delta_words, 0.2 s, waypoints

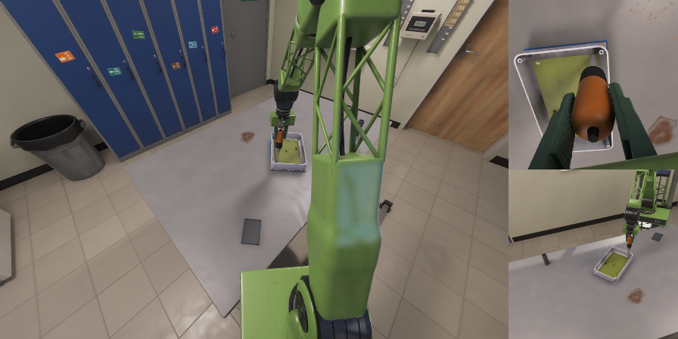R 132 536 741, 0 100 0, -100 0 -7, 36. Base. Head -4 46. Camera 745, 0 72 69, 100 0 0

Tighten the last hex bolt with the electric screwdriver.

R down 2 tipaway 0 close 36 B500500500
